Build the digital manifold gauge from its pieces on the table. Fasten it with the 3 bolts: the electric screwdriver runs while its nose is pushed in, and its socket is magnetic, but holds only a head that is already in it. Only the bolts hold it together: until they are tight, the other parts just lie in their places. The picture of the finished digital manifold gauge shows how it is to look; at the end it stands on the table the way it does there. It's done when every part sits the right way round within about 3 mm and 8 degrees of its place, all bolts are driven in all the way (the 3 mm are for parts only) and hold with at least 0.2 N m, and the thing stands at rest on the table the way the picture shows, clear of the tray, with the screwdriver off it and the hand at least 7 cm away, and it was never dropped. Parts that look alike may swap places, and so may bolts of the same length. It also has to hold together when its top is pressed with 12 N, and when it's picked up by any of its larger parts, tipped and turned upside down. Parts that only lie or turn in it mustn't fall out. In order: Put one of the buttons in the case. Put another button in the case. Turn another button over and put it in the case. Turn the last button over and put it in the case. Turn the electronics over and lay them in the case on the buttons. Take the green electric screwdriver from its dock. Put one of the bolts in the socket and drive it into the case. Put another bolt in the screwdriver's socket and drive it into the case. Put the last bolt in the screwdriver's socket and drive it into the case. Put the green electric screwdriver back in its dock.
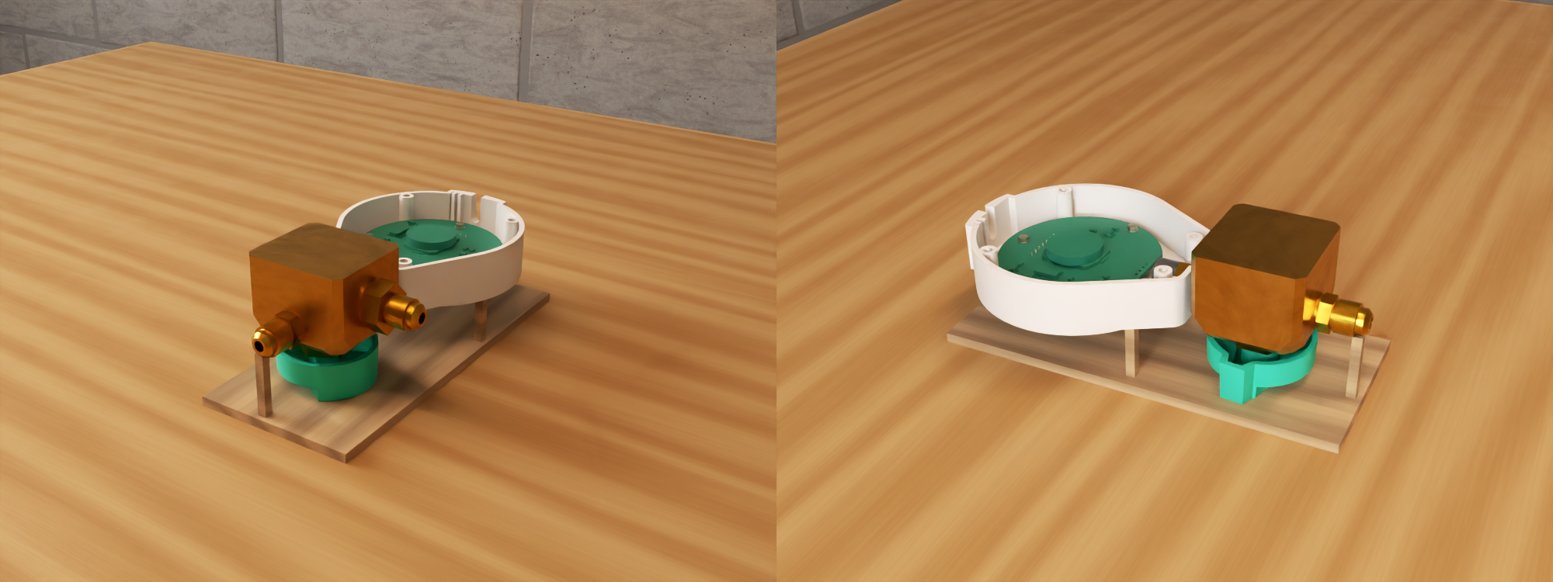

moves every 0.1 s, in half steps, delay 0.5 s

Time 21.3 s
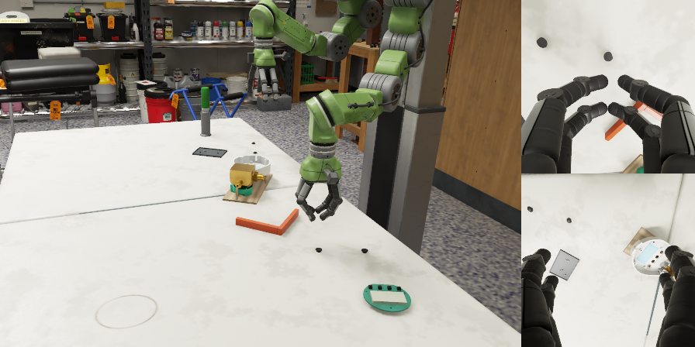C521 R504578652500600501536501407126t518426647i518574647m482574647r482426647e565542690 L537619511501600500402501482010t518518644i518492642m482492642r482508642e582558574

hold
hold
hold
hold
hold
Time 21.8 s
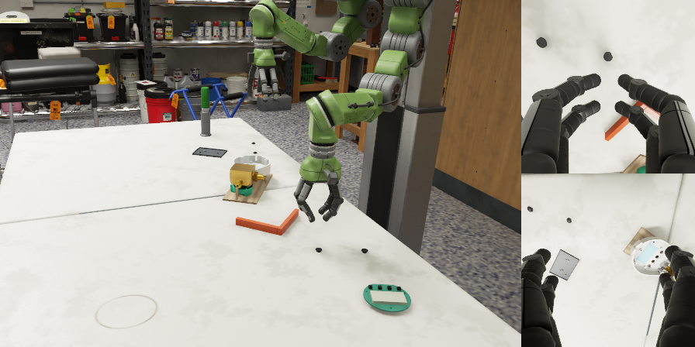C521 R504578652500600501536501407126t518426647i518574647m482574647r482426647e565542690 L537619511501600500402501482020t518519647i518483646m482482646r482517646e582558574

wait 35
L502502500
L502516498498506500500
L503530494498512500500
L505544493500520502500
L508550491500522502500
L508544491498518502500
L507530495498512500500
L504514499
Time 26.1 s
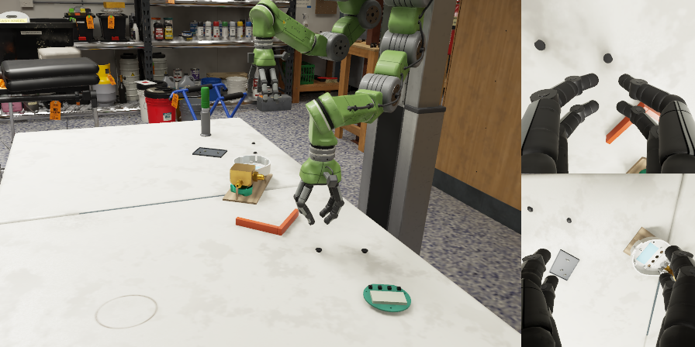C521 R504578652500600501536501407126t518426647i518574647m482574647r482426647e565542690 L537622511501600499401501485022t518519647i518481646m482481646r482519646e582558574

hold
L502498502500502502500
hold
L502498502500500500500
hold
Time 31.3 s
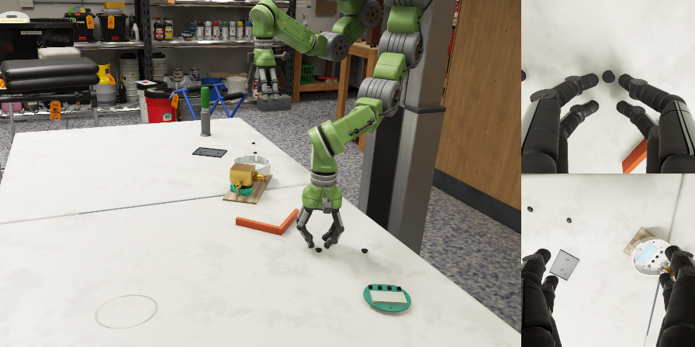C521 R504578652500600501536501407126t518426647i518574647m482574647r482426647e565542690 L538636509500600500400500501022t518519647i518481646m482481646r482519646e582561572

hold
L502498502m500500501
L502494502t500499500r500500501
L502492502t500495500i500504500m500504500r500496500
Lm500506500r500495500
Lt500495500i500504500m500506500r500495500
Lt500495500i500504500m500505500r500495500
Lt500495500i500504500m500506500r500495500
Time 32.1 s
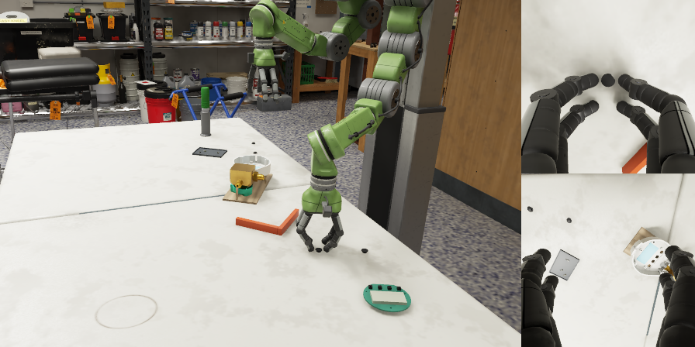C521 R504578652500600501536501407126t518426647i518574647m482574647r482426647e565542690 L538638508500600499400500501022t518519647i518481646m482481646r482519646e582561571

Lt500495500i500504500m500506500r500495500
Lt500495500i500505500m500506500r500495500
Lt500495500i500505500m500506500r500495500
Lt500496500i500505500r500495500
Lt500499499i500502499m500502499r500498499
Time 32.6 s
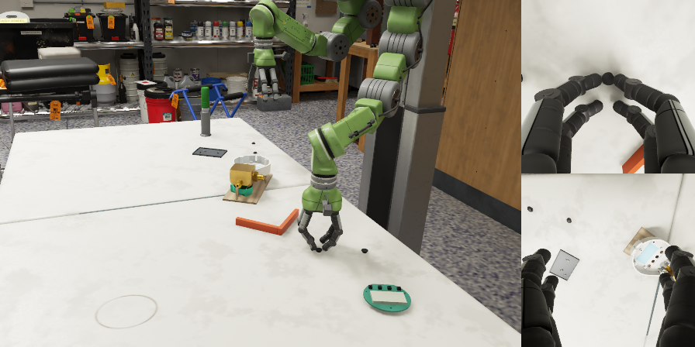C521 R504578652500600501536501407126t518426647i518574647m482574647r482426647e565542690 L538637509500600499400500501011t518512647i518485646m482487647r482514647e582561572

Lt500496498i500507497m500507496r500493497
Lt500492496i500513494m500513493r500488494
Lt500490495i500516493m500516492r500485493
Lr500485493
R502500502t500502500i500499500m500499500r500501500 Lr500486493
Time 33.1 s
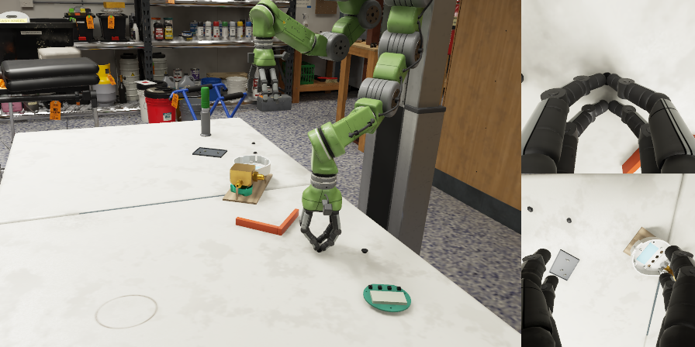C521 R504578652500600501536501407126t518426647i518574647m482574647r482426647e565542690 L538637508500600499400500501000t518506647i518489647m482494648r482508647e582561572

R495512507t500505500i500495500m500495500r500505500 L499486508m500514493
R483528515t500506500i500494500m500494500r500506500 L493470517500498500500
R473544524t500510500i500490500m500490500r500510500 L483458539500492500500
R466554530t500510500i500489500m500489500r500511500e492528497 L474458566500486500500
R461558537t500508500i500489500m500489500r500511500 L466464583500484500500
R458560541t500506500i500490500m500490500r500510500 L463468591500482500500
R456558543t500505500i500489500m500489500r500511500 L463472593502482500500
R453554544t500506500i500489500m500489500r500511500 L462476595502482500500
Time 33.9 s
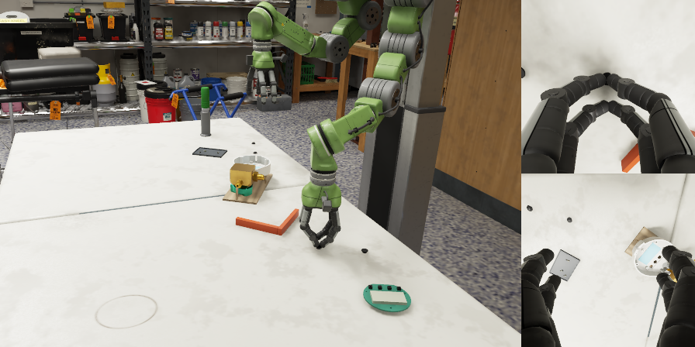C521 R503580653500600501536501407124t518430647i518570647m482570647r482430647e565544690 L538635509500600499400500501000t518506646i518489647m482495646r482506646e582561573

R449546547t500507500i500489500m500489500r500511500 L463482593502484500500
R444540551t500508500i500489500m500489500r500511500 L463484591502484500500
R444532549t500508500i500489500m500489500r500511500 L463484591502482500500
R449524544t500508500i500488500m500488500r500512500 L462482595502482500500
R457514537t500508500i500488500m500488500r500512500 L464482595502484500500
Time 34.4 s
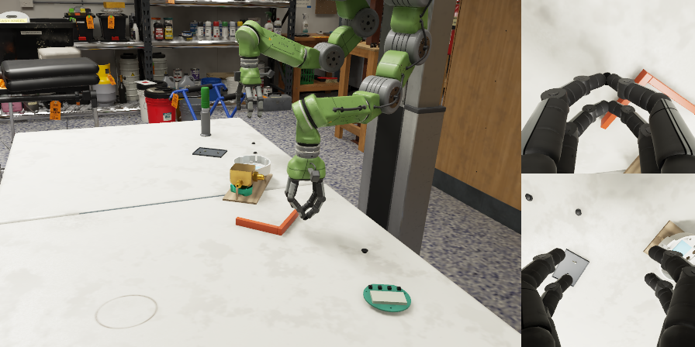C521 R492596663501600501536500407093t518444647i518553647m482553647r482447647e561552688 L529625531500600498401500486000t518506646i518489647m482495646r482506646e586562585

R466506530t500509500i500494500m500494500r500506500 L465482593502484500500
R480500519t500511500i500495500m500495500r500505500 L463482591502484500500
Ri500498499m500498499r500502499 L461484590502484500500
Rt500506498i500488497m500488497r500512497 L460488594502482500500
Rt500514496i500476492m500476492r500524492 L462494595502482500500
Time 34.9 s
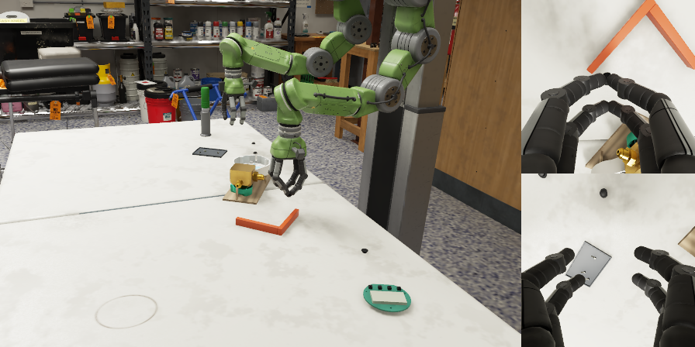C521 R478607675501600500536500407065t518455647i518536647m482536647r482464647e552556688 L520620555501600498404500470000t518506646i518490647m482495646r482506646e588562592

Rt500519494i500471489m500471489r500529489 L460494594502482500500
Rt500500501i500509502m500509502r500491502 L458494594502484500500
L459496592502484502500
Rm500520506r500480506 L464502587502482502500
L471512570502484500500
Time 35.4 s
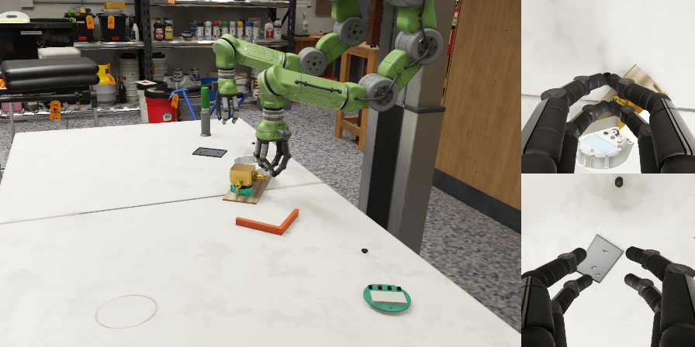C521 R473607679500600501536500407041t518469647i518526646m482526646r482474646e548556688 L510616580501600498410500456000t518506646i518490647m482495646r482506646e585562595

L481522547502490500500
L491518525502494502500
hold
L500498500
hold
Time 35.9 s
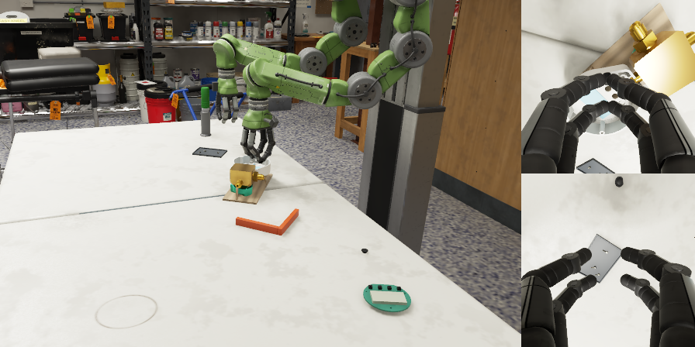C521 R473607679500600501536501407032t518474646i518522645m482523645r482477645e548556688 L501616603501600498417500444000t518506646i518490647m482495646r482506646e576562599

hold
hold
hold
hold
hold
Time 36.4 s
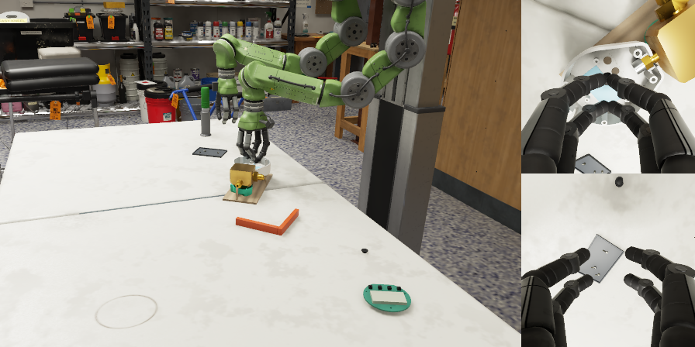C521 R473607680500600501536501407039t518472646i518527646m482527646r482473646e548556688 L497619612501600499421500438000t518506646i518490647m482495646r482506646e573562601

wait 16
L504504499
L504518499
L506532499502500500500
L504536501
L502532500i500515493
L502518500500500500500t500494497i500512495m500509496r500491496
L502504498t500500499i500505498m500501499r500498499
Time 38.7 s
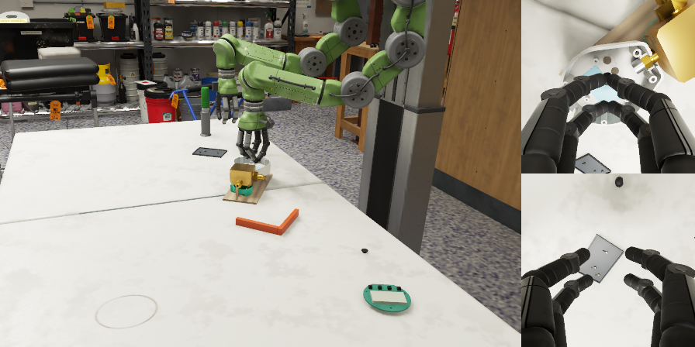C521 R473607679500600501536501407039t518472646i518527646m482527646r482473646e548556688 L497620612501600499421500438000t518506646i518490647m482495646r482506646e573563601

Lt500503500i500501500m500496500r500503500
Lt500504500m500496500
L502502498m500497500
Lt500505500i500498500m500497500r500503500
Lt500504501r500502500
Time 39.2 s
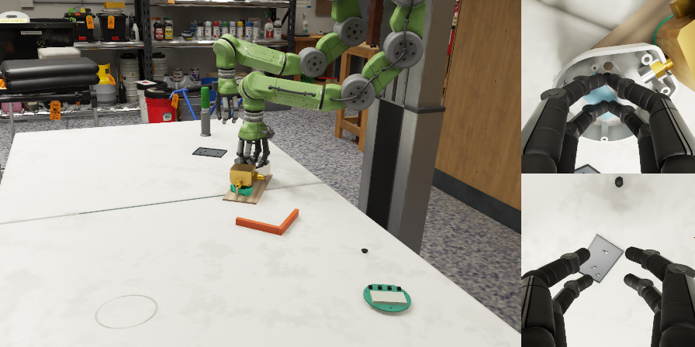C521 R473607679500600501536501407039t518472646i518527646m482527646r482473646e548556688 L498627612501600500421501438000t518506646i518490647m482495646r482506646e573564601

Lt500506501i500495500m500497500r500503500
hold
L502500500i500497501
L497498506504500503500t500502501i500500501
L494498511507500505500t500501501i500501500
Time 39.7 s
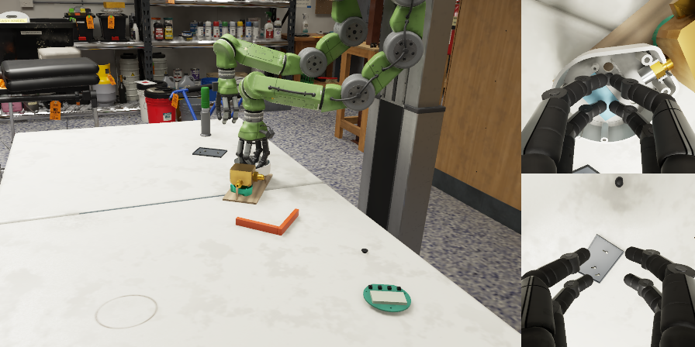C521 R473607679500600501536501407039t518472646i518527646m482527646r482473646e548556688 L498627612501600500421501438002t518509646i518491646m482491646r482509646e573564601

L494498511509500508500
L495498507510500510500t500496499i500504499m500503500r500497500
L497498506510500510500t500493499i500505500m500505500r500496500
L499498504511500508500r500496500
L502500502507500505500t500495500i500504500m500505500r500495500
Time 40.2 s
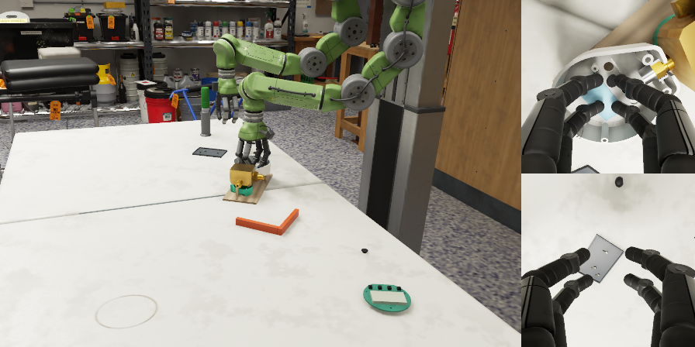C521 R473607679500600501536501407039t518472646i518527646m482527646r482473646e548556688 L497627612500600501421501438013t518515647i518486647m482488646r482512646e573564601

Lt500495500i500504500m500504500r500495500
hold
Lt500497499i500505499m500506498r500495498
Lt500492496i500511495m500512494r500489494
L501502496t500489494i500516492m500517491r500484491
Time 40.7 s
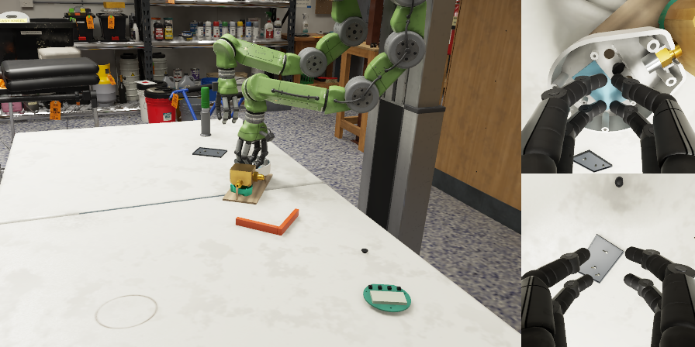C521 R473607679500600501536501407039t518472646i518527646m482527646r482473646e548556688 L496627615494599509421501438004t518511646i518491646m482491647r482510646e576566600

L503502494r500484493
L505500495t500490495i500515493m500516492r500485493
L507500495
L507500495
L507500495
L507500495
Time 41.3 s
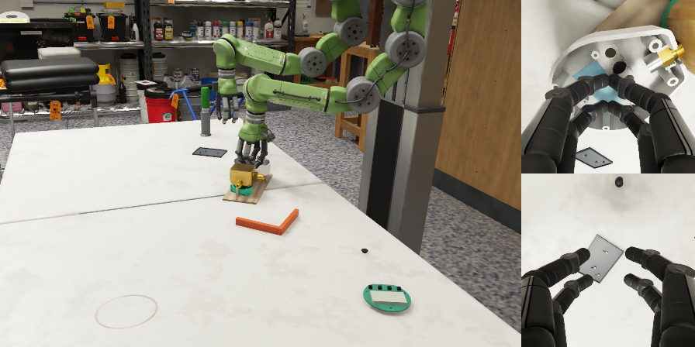C521 R473607680500600501536501407039t518472646i518527646m482527646r482473646e548556688 L496627615493599511421501438000t518506646i518494646m482494647r482506646e577566600

L505500493
L505500493
L508502491
L508502491
hold
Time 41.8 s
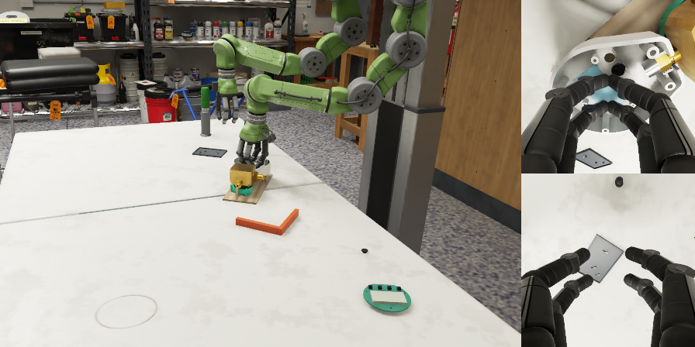C521 R473607680500600501536501407039t518472646i518527646m482527646r482473646e548556688 L496627614492599511421501438000t518505646i518495646m482495646r482506646e578566599

L505498495496500497500
L502494498489500492500
L500492498486494489500
L503492496486488487500
L505498493490482490500
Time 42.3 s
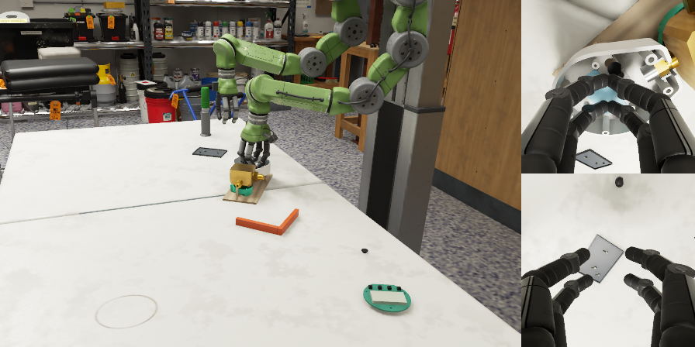C521 R473607680500600501536500407039t518472646i518527646m482527646r482473646e548556688 L497627613492599511421501438000t518505646i518494646m482495646r482506646e579566599

L503500492497482495500
L505506495500486500500
hold
L504504499
L502504498
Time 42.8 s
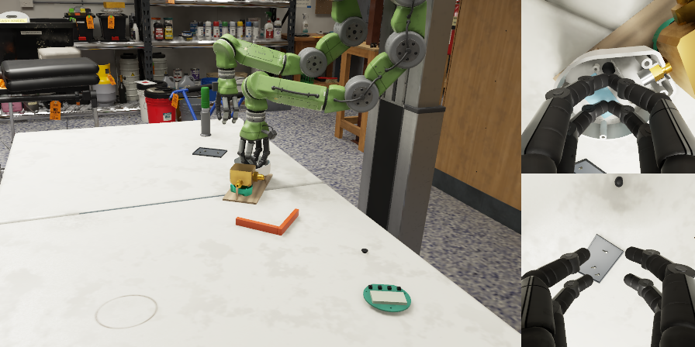C521 R473607679500600501536501407039t518472646i518527646m482527646r482473646e548556688 L498626611499600502424501435000t518505646i518495646m482495646r482506646e575565600

L502504500
L502504500
L502504500
L502504498
L502506498
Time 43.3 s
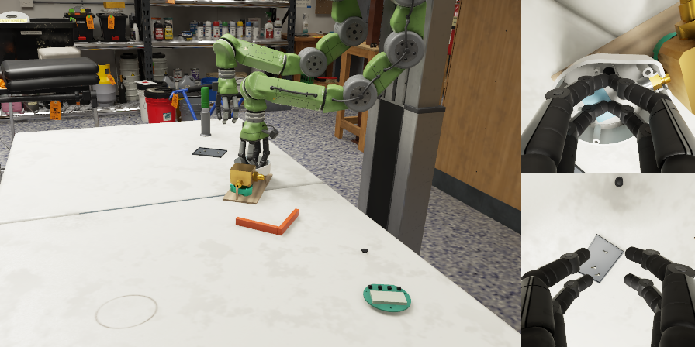C521 R473607679500600501536501407039t518472646i518527646m482527646r482473646e548556688 L498627610501600500431500428000t518505646i518495646m482495646r482506646e575565601

hold
hold
hold
hold
L502504500
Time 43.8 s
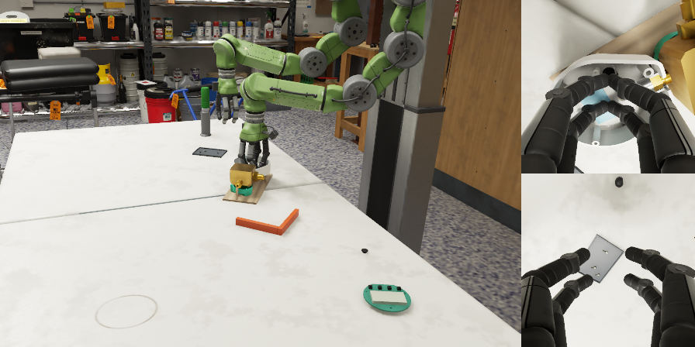C521 R473607680500600501536501407039t518472646i518527646m482527646r482473646e548556688 L498627610501600500431500428000t519505646i518495646m482495646r482506646e574565601

L502498500
L500492502
L497480504
L497470506
L499468504
L500472502
hold
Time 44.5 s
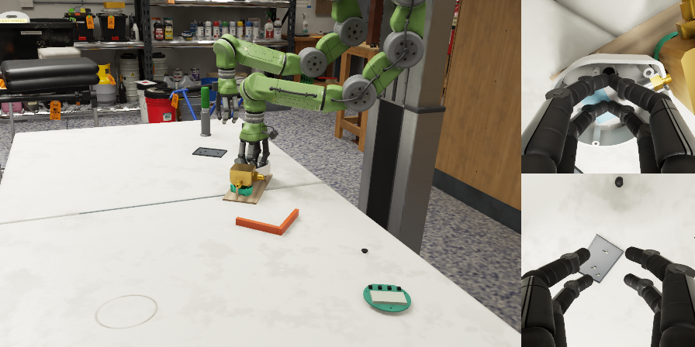C521 R473607679500600501536501407039t518472646i518527646m482527646r482473646e548556688 L498627610501600500431501428000t518506646i518495646m482495646r482506646e574565601

hold
hold
L502498498
hold
hold
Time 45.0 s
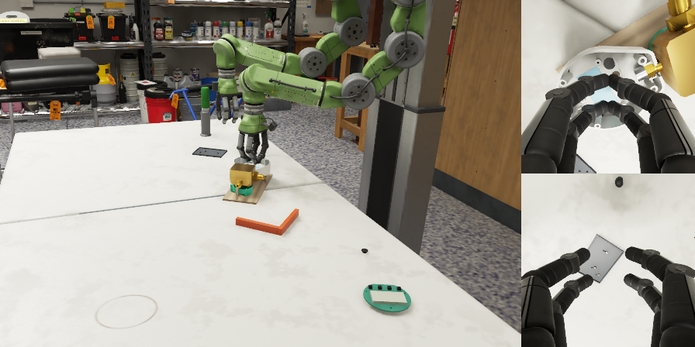C521 R473607680500600501536501407039t518472646i518527646m482527646r482473646e548556688 L497621611500600500431500428000t518506646i518495646m482495646r482506646e573563601

hold
hold
hold
hold
hold
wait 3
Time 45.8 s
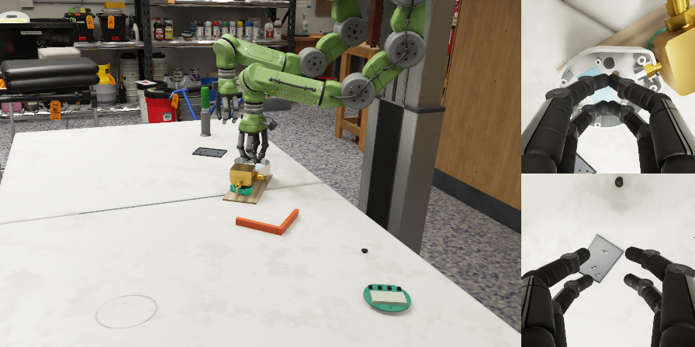C521 R473607679500600501536501407039t518472646i518527646m482527646r482473646e548556688 L497621611501600500431500428000t518506646i518495646m482495646r482506646e573563601

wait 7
L502506500500504500500
L504516499500508500500
L506522499500508500500
L508522499500508500500
L507516497500502500500
L503510492500490500500
L501504492500488500500
L503504496
L502504500
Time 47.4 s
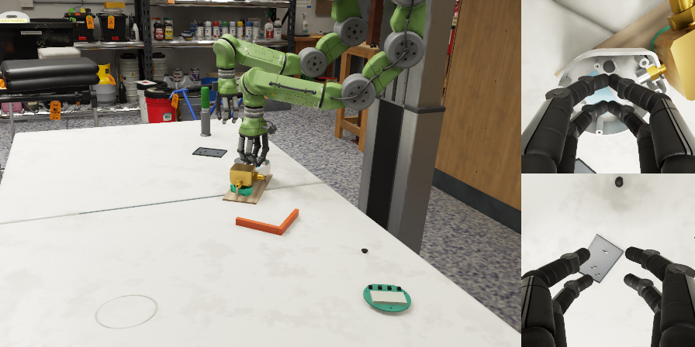C521 R473607679500600501536501407039t518472646i518527646m482527646r482473646e548556688 L498624611501600500427501431000t518506646i518495646m482495646r482506646e574564601

hold
L502502500
L502502500
L502502500
L502502498
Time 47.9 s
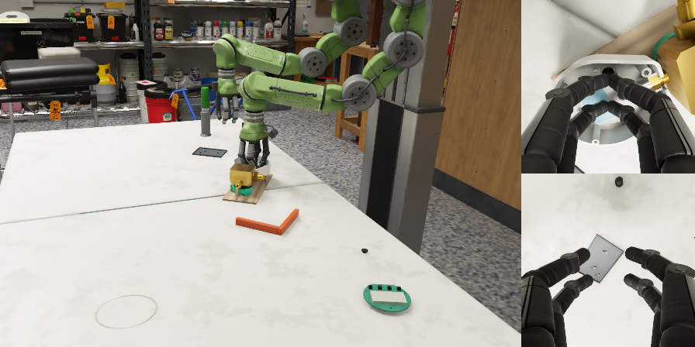C521 R473607679500600501536501407039t518472646i518527646m482527646r482473646e548556688 L498627610501600500431501428000t518506646i518495646m482495646r482506646e574564601

L502502498
hold
hold
L502502498
hold
